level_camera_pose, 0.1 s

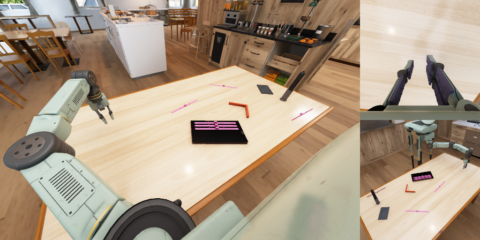R -424 493 507, 0 100 0, -78 0 -62, 30. Base. Head -30 45. Camera 577, 0 71 71, 100 0 0
R394623377500600500422500438030 B500500500 E500500

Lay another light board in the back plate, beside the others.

B498468500
